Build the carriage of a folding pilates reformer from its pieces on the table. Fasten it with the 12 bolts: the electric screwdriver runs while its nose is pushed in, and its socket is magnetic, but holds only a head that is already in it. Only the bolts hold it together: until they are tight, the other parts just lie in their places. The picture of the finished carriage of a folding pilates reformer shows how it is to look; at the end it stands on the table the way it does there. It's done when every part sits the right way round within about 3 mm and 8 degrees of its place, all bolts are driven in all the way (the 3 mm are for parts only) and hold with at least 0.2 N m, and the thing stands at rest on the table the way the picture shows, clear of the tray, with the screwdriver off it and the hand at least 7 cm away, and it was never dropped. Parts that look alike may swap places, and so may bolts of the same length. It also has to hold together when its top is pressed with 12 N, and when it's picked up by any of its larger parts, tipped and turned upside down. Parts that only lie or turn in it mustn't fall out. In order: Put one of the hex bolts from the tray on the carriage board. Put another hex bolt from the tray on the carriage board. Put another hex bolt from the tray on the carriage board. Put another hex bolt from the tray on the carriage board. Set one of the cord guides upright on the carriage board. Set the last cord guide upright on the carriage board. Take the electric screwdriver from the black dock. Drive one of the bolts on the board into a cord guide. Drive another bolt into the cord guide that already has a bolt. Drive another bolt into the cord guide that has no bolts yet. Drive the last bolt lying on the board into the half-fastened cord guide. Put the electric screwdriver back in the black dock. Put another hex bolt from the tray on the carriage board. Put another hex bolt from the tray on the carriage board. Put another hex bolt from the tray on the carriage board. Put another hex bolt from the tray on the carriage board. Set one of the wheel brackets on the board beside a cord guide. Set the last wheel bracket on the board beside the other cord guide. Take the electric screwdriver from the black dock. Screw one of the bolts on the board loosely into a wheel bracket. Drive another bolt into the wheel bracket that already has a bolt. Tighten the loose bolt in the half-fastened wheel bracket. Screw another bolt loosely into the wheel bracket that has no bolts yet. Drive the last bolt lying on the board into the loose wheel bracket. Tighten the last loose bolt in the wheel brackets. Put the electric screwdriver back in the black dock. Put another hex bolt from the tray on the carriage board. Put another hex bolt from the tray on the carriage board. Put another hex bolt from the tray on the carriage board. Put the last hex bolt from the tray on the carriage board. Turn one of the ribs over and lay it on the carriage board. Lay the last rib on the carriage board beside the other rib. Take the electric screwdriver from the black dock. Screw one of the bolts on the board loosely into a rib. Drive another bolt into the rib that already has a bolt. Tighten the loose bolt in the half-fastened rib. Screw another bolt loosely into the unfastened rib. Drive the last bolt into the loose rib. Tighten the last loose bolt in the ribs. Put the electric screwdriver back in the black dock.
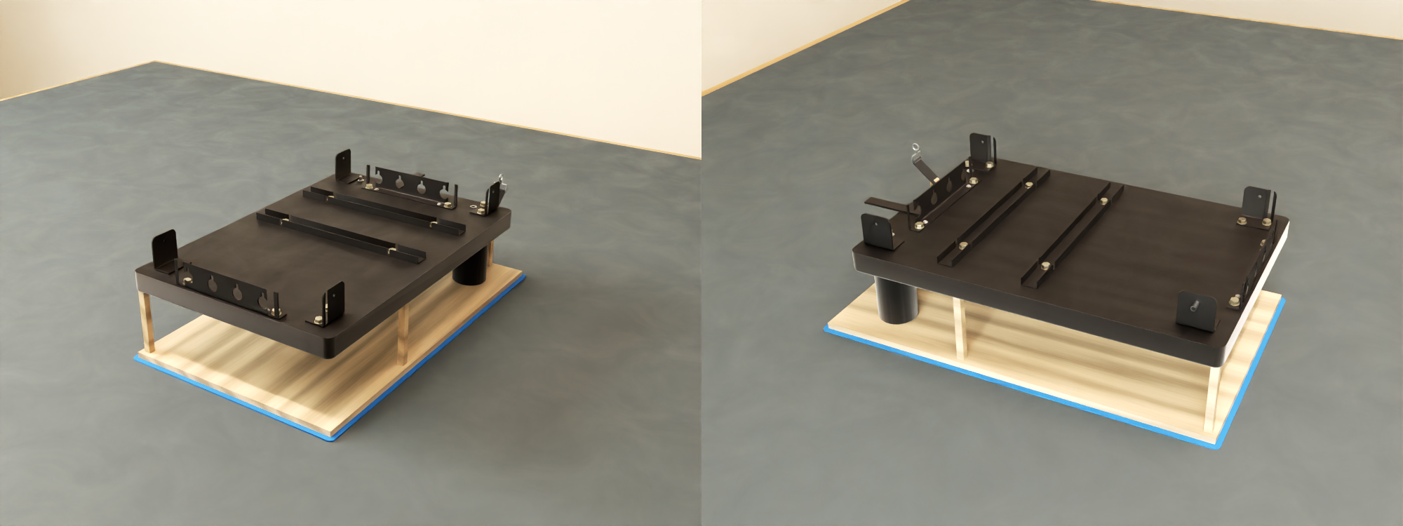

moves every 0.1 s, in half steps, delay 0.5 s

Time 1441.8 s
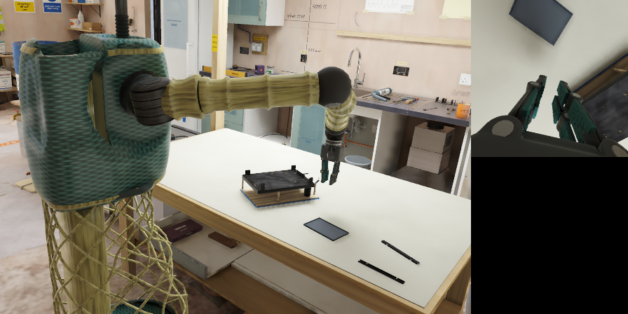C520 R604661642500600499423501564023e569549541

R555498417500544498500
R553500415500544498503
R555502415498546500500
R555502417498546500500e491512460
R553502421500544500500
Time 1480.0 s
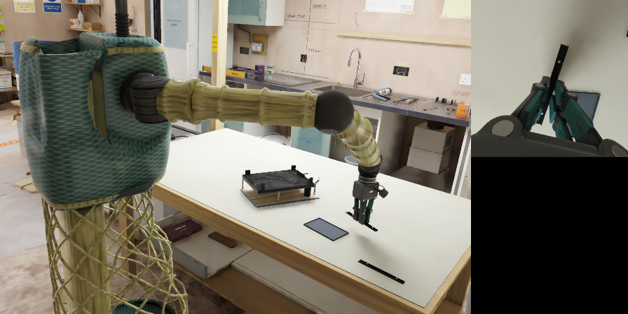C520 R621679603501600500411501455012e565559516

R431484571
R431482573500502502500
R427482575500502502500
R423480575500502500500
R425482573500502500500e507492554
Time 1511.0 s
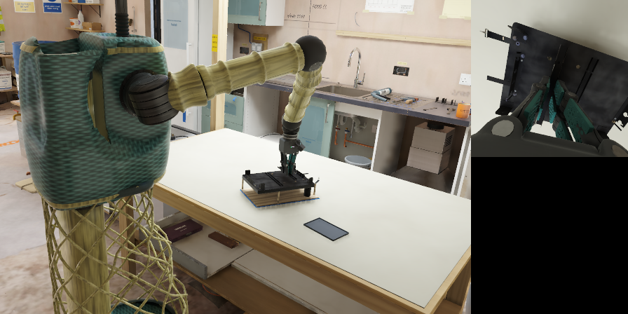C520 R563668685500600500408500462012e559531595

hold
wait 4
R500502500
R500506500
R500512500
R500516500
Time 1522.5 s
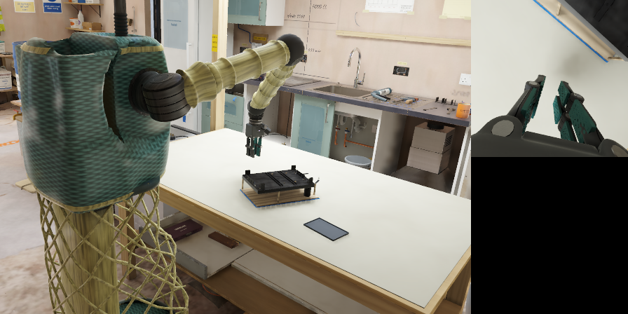C520 R516665741499600500428499430027e543533650

B500500578
R502498498 B500500575
R508498496500502500500 B500500572
R514498496 B500500567
R522500496500504500500 B500500561
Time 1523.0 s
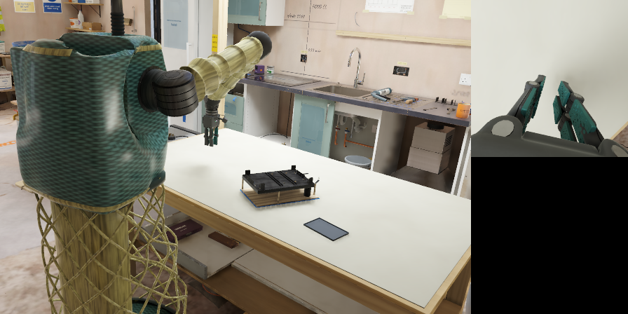C520 R460665772500600500455500411027e515534694

R532500496500506500500 B500500554
R540500495500506500500 B500500546
R544498495500506500500 B500500537
R550498497500506500500 B500500528
R552498499500508500500 B500500519
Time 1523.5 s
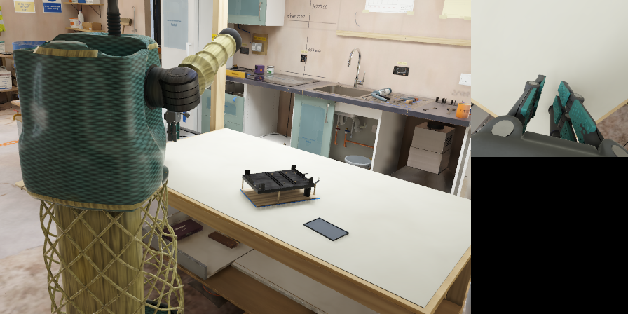C520 R412665782500600500478500402027e486534721

R554500497500508502500e536488488 B500500509
R554500497500508502500
R548498497500508500500
R532498500
R516502500
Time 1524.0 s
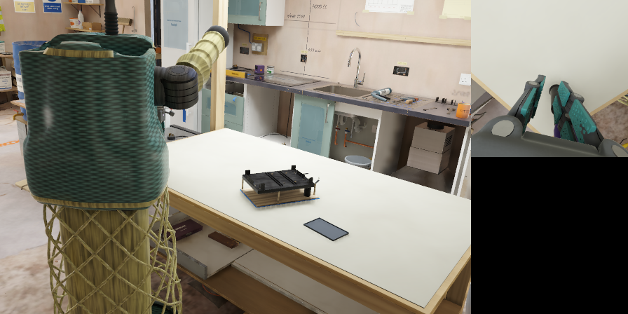C520 R400665783500600500485500401027e477532730

hold
hold
hold
hold
hold
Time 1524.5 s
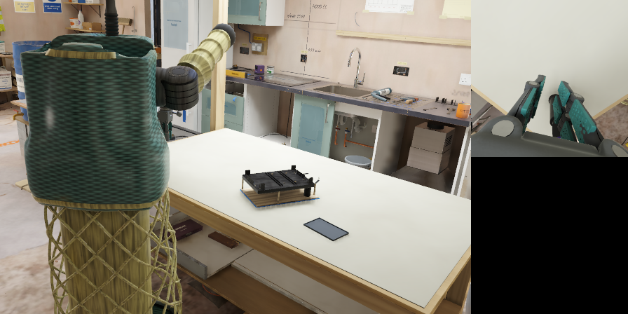C520 R410665782500600500481500402027e484530728

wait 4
R500496500
R498484500
R498468498500500500503
R496446498
R494426498500500500506
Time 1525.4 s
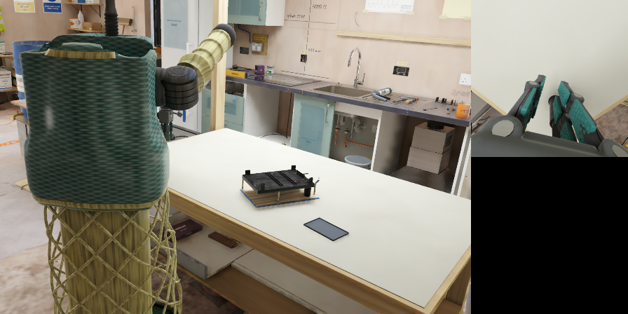C520 R410665782500600500481500402027e484530728

R492408498
R492404498500500500506
R486412494e502448478
R474424490498500500507
R454444485498500498500
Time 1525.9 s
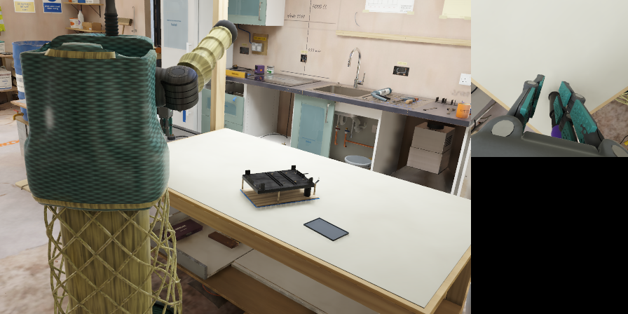C520 R409654782500600500480500402033e486523725

R438468481500500498506
R432498477
R436522477
R450536483
R466538488
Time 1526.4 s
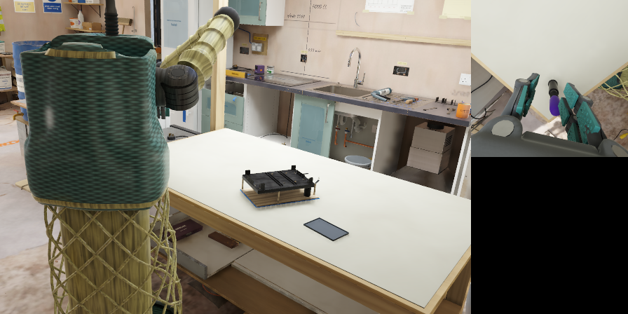C520 R403632780500600500480500402047e485510720

R482530494
R494520498
R500510498500500500505
R500502500
hold
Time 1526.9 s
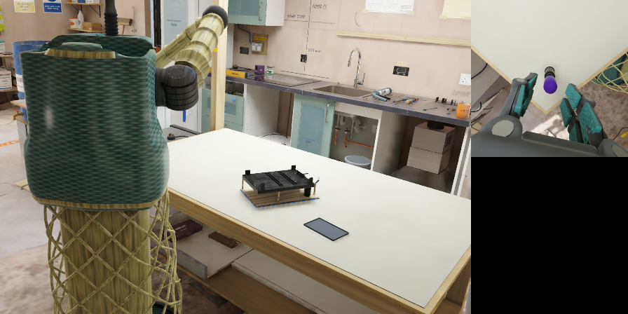C520 R388637775501600500480500402054e473512724

R500500500500500500497
hold
hold
hold
hold
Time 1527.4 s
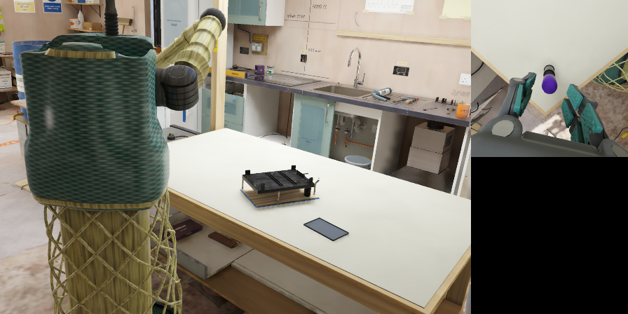C520 R387640775500600500480500402059e472514724

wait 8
R498502498
R498508498500500500503
R498518498
R500528500502500500494
R500540500e488516508
R500548498500500500490
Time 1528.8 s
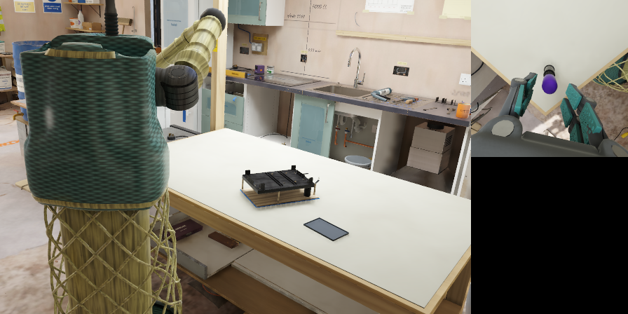C520 R387640775500600500480500402056e472514725

R500550500
R502548502500500500497
R500540500
R498528500
R498518500e492506504
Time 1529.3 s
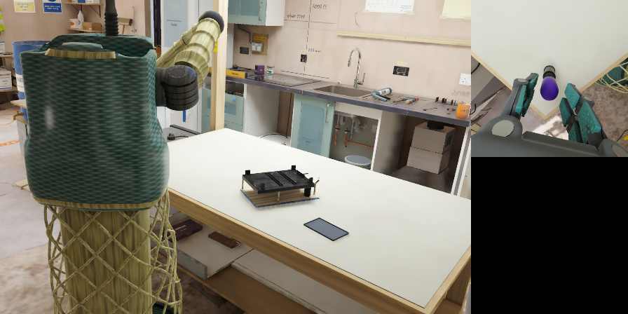C520 R387649774501600501480501402047e470518727

R498510500
hold
R500502500500500500503
R502500500500500500503
R500500498500500500494
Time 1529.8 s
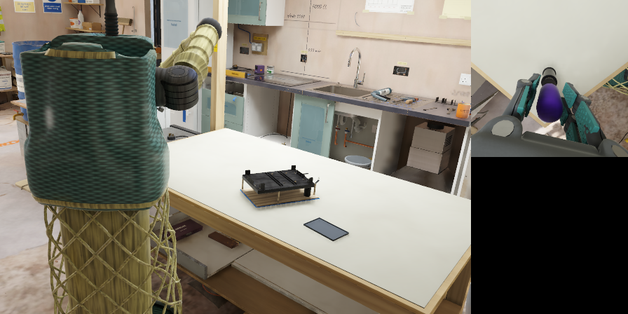C520 R387659775500600500480500402044e467524729

R500498498
hold
hold
hold
hold
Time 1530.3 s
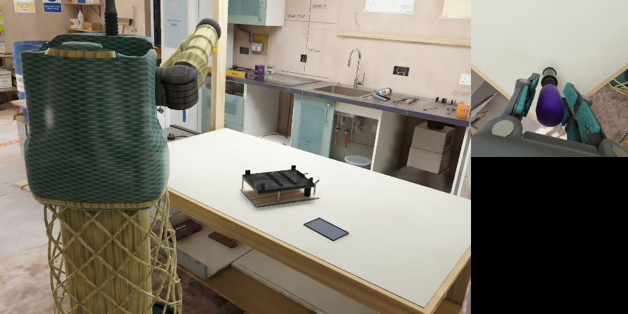C520 R387660775500600500480500402041e467525730

hold
hold
hold
R500500500500500500460
R500500500500500500460
R500500500500500500460
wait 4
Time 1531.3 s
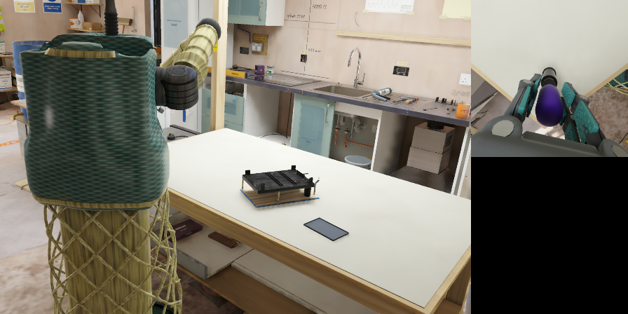C520 R387659775500600500480500402032e467524730

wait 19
R500498500
R500490500
R500480500
R498462498
R498444498
R498428498
R500422498e516454478
R500422498
R502424498500502500500
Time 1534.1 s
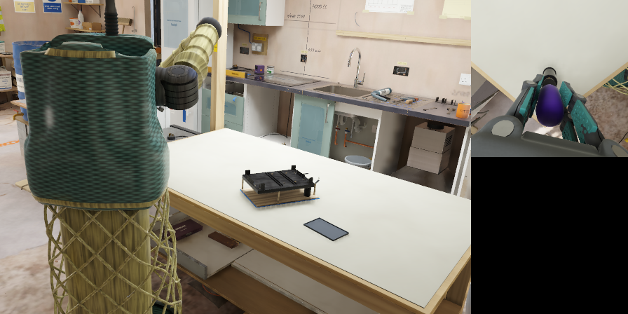C520 R387656775500600500480500402032e468522729

R514436492500508500500
R530450482500514500500
R552468471502524500500
R570482461502532498500e542452461
R581494455502538498500
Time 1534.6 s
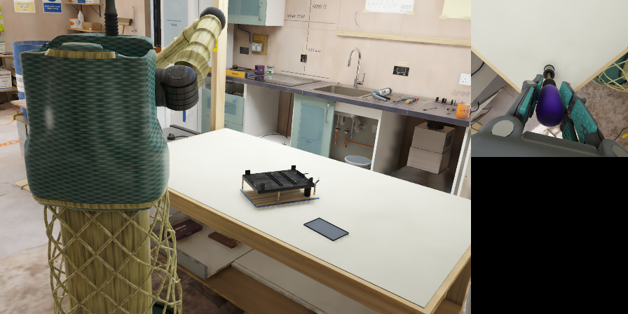C520 R387635774500600501480501402032e473510723

R585498453502540498500
R591500453500540498500e543456457
R593502451500542498500
R593502451502542496500
R593504451502542496500
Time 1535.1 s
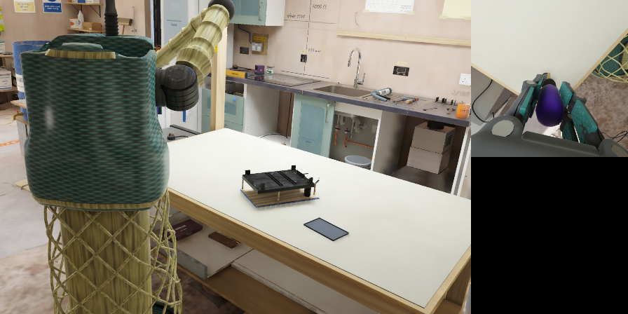C520 R402628766501600503456503410032e484498713

R591502451500542498500
R593502453500542498500e535468454
R591502453500542496500
R587502453500542496500
R587504455500542496500
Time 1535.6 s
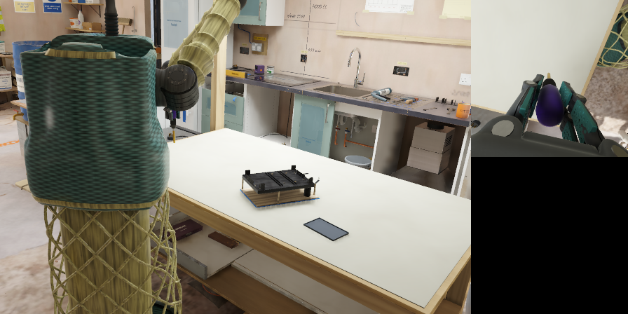C520 R428629752503600504425505434032e496487700

R589504457500542496500
R591502457498542496500e521476456
R589500457498542496500
R589500459500542494500
R589500459498542494500
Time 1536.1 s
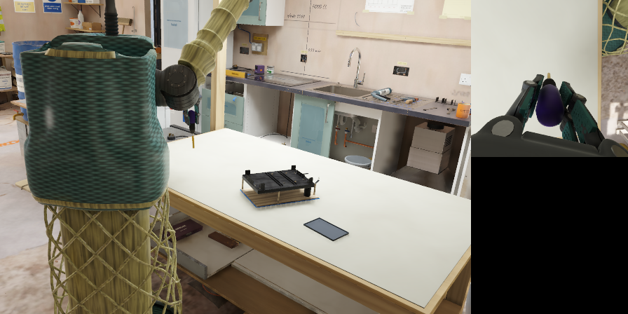C520 R453630739506600502405506470032e506479687

R589502459498542494500
R591504459498542494500
R592504461498542494500
R594502463498544494500
R594504463496544492500
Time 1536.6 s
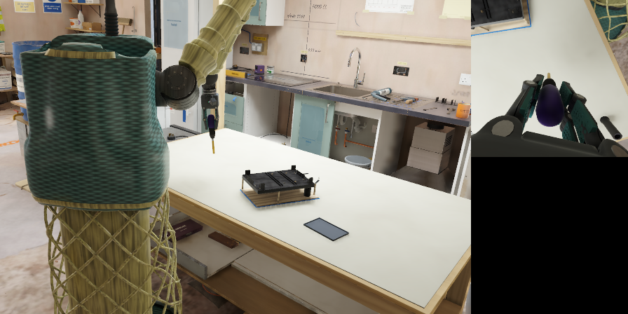C520 R478631726509600498401509510032e514474675

R594504463494542492500
R596504465494542492500e520500476
R598504467494542494500
R598502469494542494500
R594504467494540492500
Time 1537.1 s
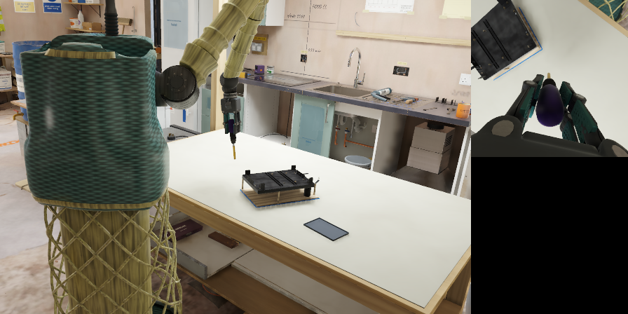C520 R504633715511599492414514549032e522472664

R582506471494534492500
R564506479494526494500e510508498
R542504487496516496500
R522504494498510498500
R508500500500504498500
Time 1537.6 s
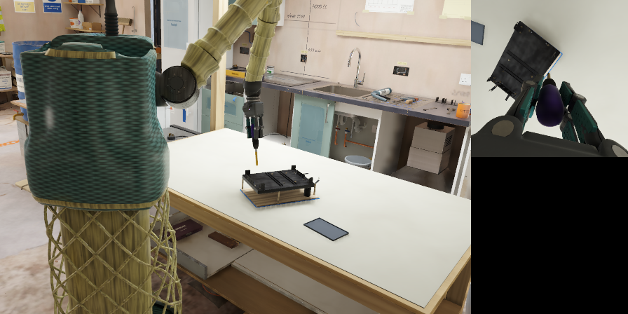C520 R530635705510598482441521578032e530474656

hold
R498496500
hold
hold
hold
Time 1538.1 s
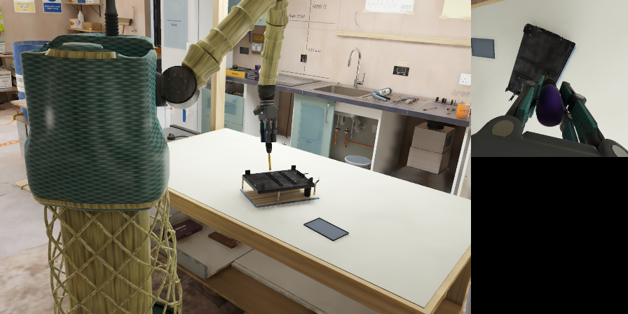C520 R540637701510597478454524585032e533476655

hold
hold
hold
hold
hold
hold
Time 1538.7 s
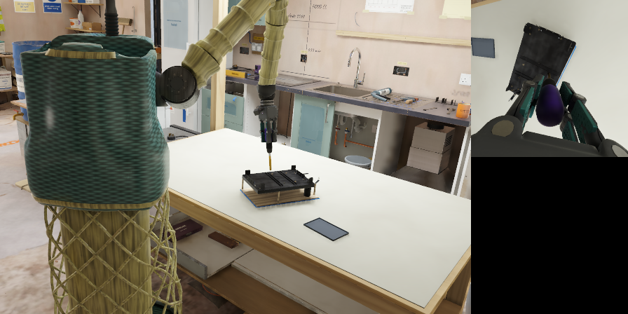C520 R540637701510597478454524585032e532476655

hold
R502500502
R508504504500500502500
R514510506500500504500
R518516506
R512514506500500502500
R502506504
R498500502
hold
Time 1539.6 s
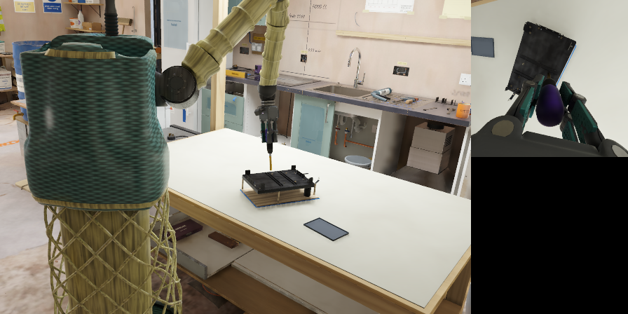C520 R542638702509597478453523585032e535478655

hold
hold
hold
hold
hold
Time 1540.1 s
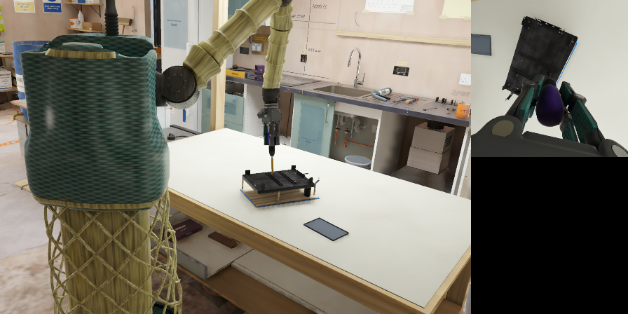C520 R544641703508597478453523585032e537481656

hold
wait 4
R498498500
R498500500
R498502500
hold
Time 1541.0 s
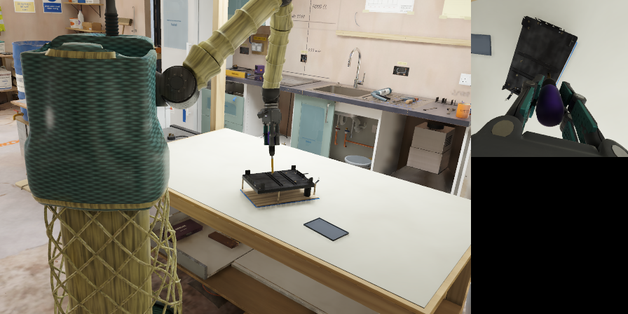C520 R544641703508597478453523585032e537481655

R498500500
R498502498
R498502498500506500500
R498502498500512498500
R496502506496518494500
R492506518488524488500
R490510526482526484500
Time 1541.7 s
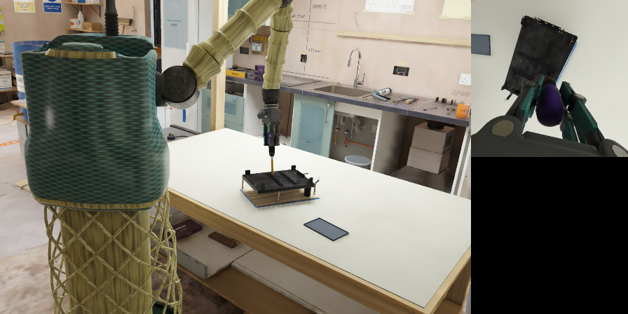C520 R544642703508597478453523585032e537481656

R490512528480526484500
R492512524484526484500
R492512520488526482500
R494508514490510488500
R496504506494486504500
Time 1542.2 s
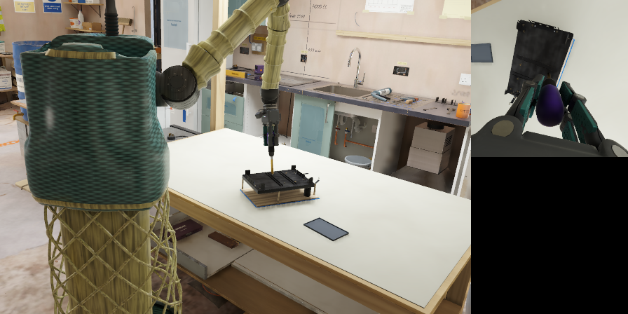C520 R543643706510595471469531590032e531482668

R500498500496472514500
R502498496498468518500
R500498498496466518500
R498500500496466516500
R498500502496466516500
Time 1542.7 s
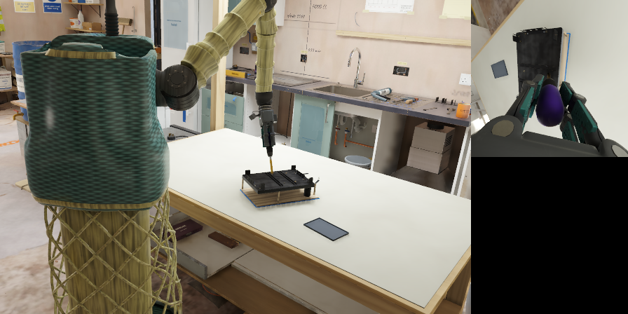C520 R541646711515588455488547588032e523488683

R498500500496466518500
R500498500496468518500
R500500500498468518500
R498500500498468516500
R498500498498468516500
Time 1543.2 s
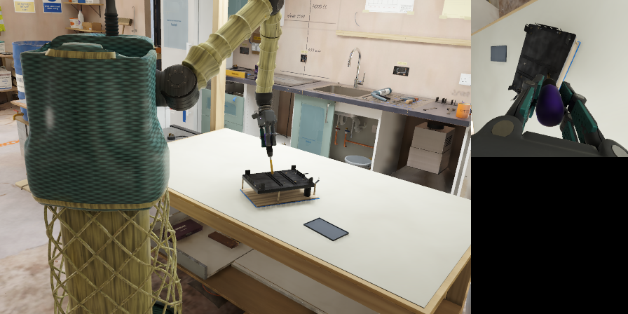C520 R541646711514588455454546576032e531490677

R500500498500484508500
R500500498504510496500
R500498498506526486500
R498500498506532482500
R500498496508534484500
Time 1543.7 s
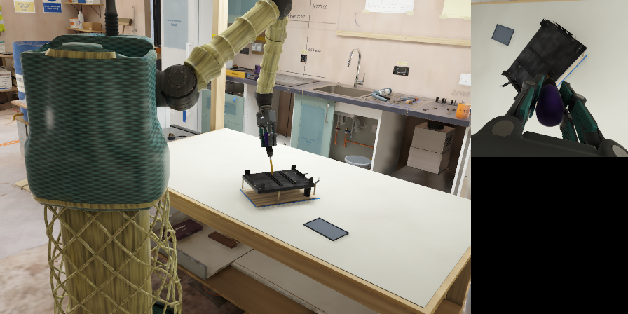C520 R541646711514588455426539555032e538494672

R502496494508532484500
R504494488512530488500
R504492480518530490500
R506490476520528492500
R506490476518524496500
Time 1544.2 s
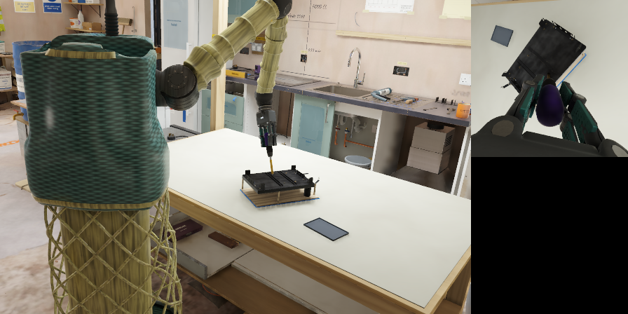C520 R542645711514589456438542566032e535491673

R506492478516510500500
R506494478514494506500
R508494478514484510500
R508494478514480512500
R504496482510484508500
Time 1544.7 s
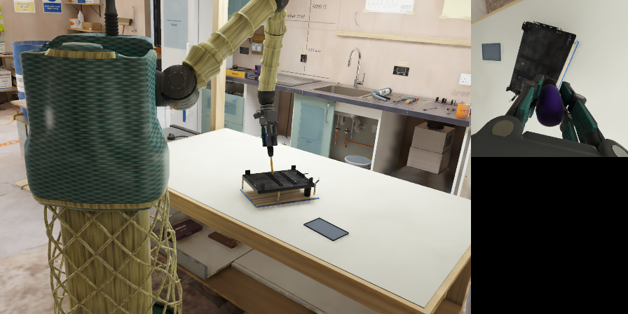C520 R543643707511594467464535587032e534484666

hold
R498500500500498500500
hold
Re553534451
hold
